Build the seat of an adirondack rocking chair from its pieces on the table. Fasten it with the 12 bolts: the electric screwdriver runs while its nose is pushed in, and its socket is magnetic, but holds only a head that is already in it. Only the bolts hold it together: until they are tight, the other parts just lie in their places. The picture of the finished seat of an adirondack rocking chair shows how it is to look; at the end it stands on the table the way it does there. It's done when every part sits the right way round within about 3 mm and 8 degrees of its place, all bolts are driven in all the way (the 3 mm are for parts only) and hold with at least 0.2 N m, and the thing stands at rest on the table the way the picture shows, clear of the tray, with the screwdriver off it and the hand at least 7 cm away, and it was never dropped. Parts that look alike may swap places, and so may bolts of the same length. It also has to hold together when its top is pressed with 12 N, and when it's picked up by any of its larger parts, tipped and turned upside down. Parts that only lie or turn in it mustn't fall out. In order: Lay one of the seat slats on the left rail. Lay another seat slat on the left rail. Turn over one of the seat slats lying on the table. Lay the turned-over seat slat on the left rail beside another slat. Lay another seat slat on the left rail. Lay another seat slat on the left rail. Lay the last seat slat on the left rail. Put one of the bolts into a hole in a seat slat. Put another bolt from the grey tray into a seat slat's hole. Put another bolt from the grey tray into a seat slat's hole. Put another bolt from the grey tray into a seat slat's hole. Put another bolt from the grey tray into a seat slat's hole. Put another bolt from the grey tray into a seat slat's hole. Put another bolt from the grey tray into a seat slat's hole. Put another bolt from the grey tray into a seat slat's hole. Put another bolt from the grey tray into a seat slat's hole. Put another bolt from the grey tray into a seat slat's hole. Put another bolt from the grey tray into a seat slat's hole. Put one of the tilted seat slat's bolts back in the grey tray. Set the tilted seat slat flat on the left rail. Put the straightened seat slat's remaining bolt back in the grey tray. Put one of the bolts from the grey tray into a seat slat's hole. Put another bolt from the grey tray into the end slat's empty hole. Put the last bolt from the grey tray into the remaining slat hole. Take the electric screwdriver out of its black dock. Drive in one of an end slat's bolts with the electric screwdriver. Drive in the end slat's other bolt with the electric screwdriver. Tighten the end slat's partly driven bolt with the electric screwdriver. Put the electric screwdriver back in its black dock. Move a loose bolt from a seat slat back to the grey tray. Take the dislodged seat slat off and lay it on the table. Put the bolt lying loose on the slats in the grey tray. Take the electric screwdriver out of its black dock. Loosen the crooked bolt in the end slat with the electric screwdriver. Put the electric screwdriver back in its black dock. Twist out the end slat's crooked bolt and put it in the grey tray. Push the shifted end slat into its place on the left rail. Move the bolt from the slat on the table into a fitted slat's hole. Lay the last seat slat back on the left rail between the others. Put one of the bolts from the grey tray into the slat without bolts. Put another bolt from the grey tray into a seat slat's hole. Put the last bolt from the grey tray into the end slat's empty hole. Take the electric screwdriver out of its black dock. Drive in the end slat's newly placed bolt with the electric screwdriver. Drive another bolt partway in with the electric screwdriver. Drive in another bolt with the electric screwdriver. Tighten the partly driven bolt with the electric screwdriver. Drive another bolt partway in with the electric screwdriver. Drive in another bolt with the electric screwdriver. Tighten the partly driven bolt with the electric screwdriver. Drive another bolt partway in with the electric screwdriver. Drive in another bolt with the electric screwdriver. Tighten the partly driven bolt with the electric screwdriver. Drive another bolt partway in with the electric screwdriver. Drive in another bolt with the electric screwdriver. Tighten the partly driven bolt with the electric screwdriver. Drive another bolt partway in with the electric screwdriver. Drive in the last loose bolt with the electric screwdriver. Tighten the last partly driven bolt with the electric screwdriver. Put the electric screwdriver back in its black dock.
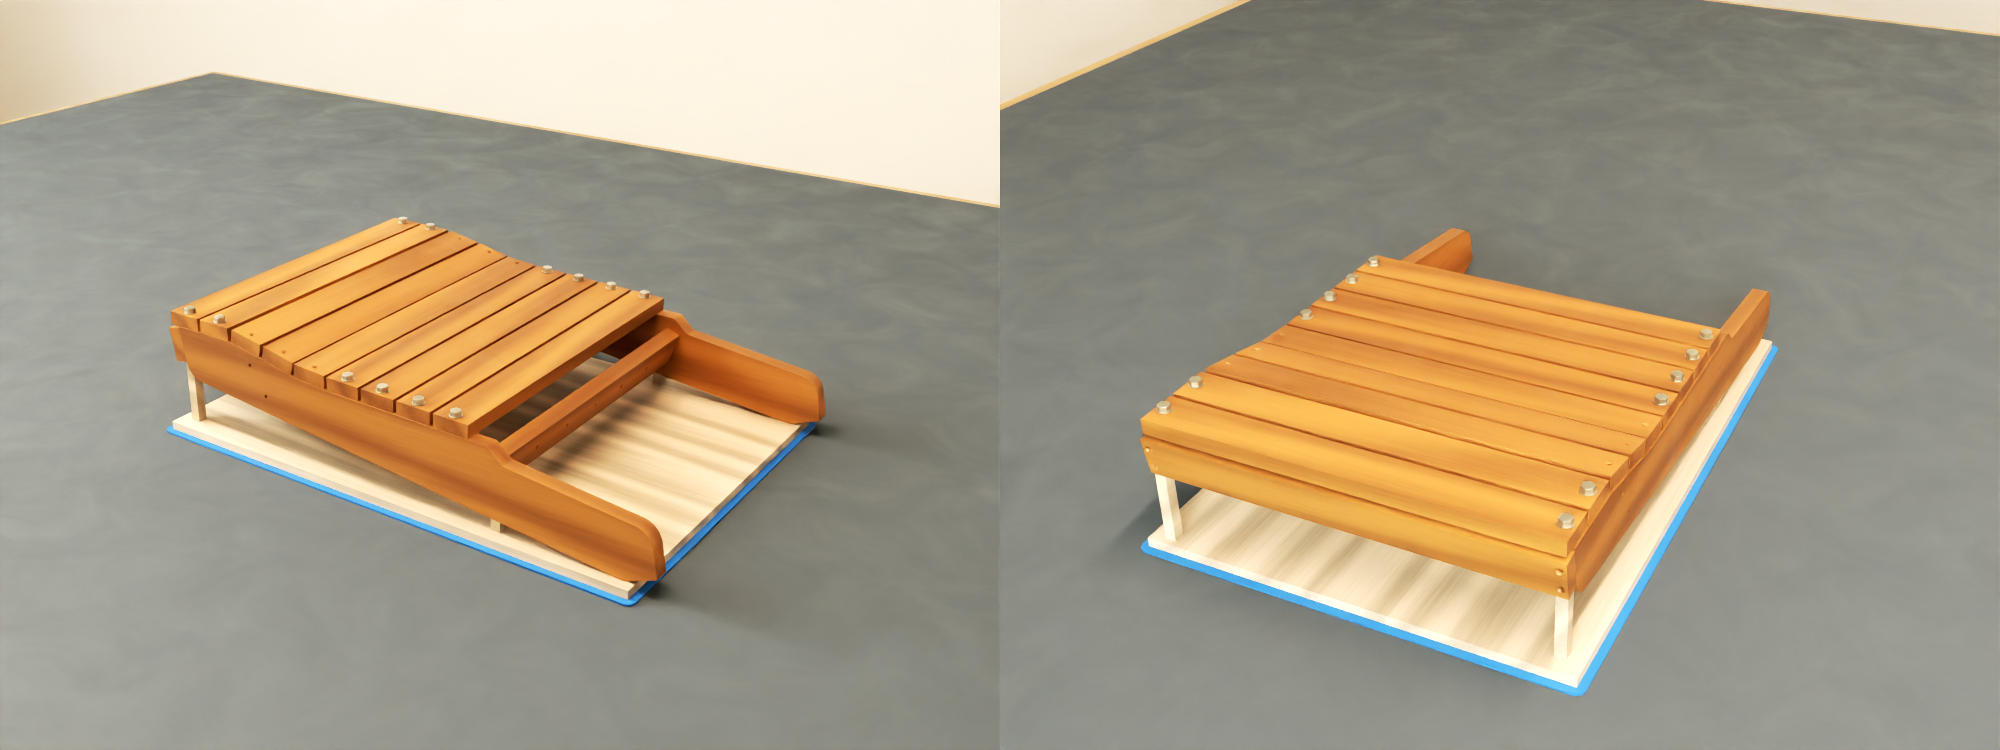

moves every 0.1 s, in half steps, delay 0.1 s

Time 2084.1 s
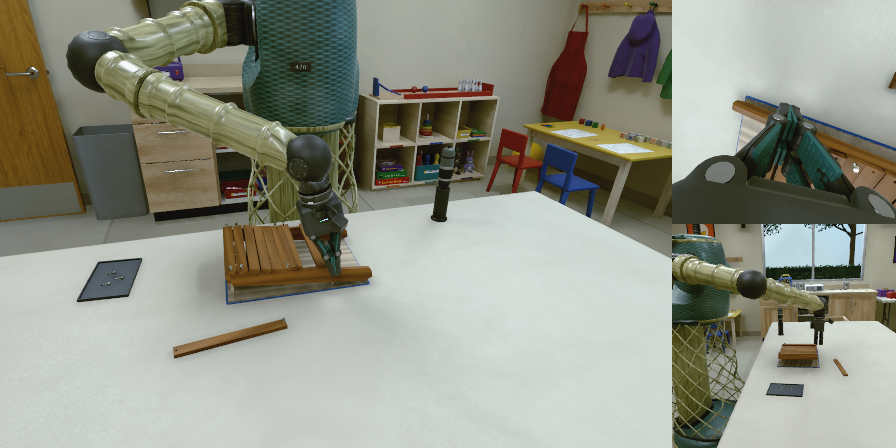C526 R499611436520598506406521475000e381520475

hold
hold
hold
hold
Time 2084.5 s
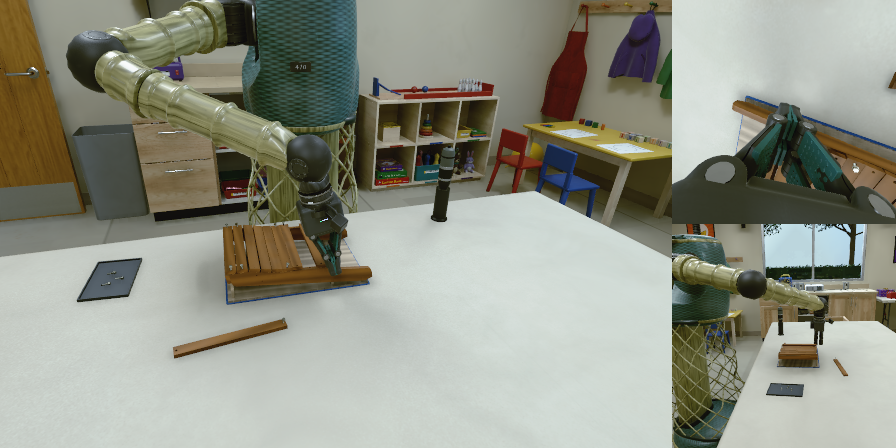C526 R499611436520598506406521475000e381520475

hold
hold
hold
hold
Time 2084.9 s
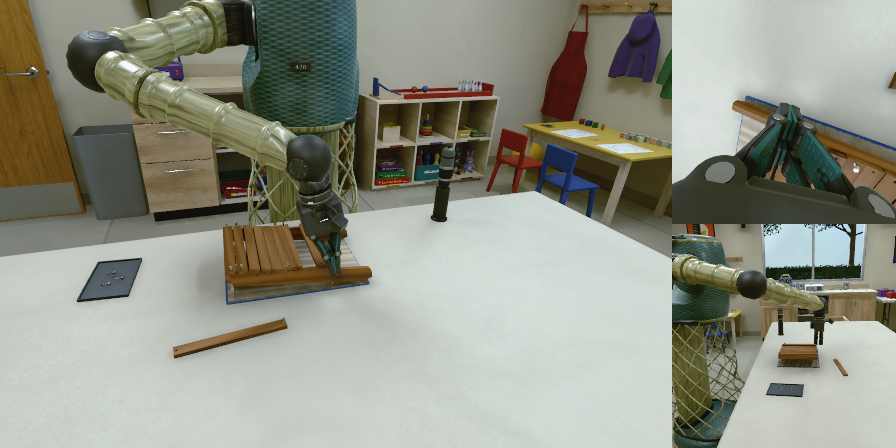C526 R499611436520598506406521475000e381520475

hold
hold
hold
hold
hold
